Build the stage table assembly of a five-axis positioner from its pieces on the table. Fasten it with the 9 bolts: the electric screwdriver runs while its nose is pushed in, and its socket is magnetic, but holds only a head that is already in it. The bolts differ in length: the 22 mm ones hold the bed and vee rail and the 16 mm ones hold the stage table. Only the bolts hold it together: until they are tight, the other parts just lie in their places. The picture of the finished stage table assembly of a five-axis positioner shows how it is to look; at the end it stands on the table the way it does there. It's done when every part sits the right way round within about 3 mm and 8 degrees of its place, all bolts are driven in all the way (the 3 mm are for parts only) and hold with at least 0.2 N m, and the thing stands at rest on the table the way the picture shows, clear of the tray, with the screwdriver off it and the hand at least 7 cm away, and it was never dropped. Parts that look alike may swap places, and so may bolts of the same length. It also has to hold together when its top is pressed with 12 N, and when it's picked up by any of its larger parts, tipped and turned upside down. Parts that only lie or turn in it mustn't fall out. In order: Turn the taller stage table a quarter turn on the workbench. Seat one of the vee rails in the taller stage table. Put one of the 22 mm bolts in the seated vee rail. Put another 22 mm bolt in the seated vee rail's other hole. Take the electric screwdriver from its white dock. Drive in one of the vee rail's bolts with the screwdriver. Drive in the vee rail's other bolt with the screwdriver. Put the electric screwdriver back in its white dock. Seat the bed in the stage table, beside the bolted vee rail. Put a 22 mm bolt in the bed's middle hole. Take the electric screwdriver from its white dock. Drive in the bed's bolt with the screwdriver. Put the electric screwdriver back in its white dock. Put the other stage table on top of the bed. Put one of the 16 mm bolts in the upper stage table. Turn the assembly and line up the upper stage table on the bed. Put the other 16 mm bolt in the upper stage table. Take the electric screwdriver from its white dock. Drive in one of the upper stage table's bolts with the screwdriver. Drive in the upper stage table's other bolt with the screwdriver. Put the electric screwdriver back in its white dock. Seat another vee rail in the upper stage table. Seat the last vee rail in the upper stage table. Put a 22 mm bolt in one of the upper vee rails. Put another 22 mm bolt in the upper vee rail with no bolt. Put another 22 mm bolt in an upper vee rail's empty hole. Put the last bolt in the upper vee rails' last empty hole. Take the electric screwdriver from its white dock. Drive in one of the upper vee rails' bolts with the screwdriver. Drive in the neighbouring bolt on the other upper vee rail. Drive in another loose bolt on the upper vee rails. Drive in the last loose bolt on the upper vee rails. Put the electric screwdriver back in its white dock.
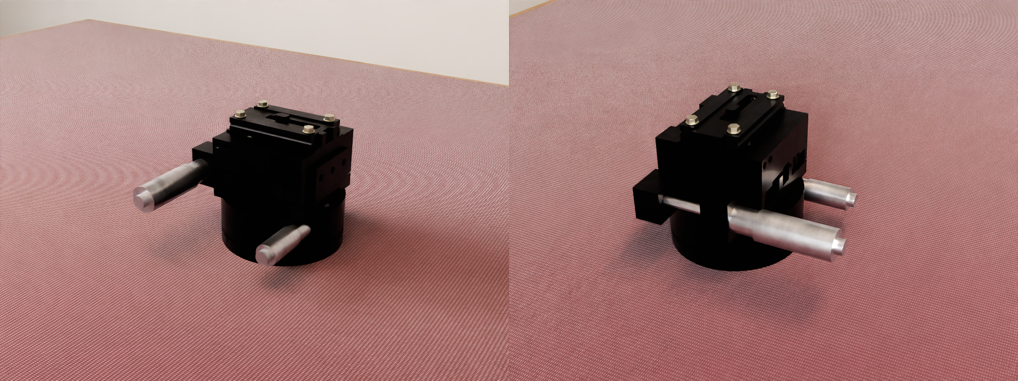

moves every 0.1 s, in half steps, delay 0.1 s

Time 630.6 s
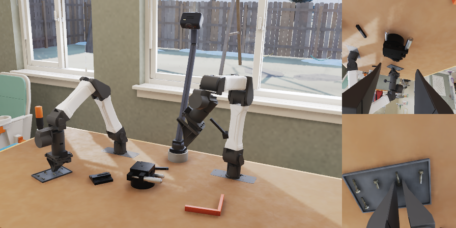C517 R371682629496600503564500577013 L518629585440578520468500405064

hold
R498500501
R498486501500500500497
R496472501500500500504
R494460495
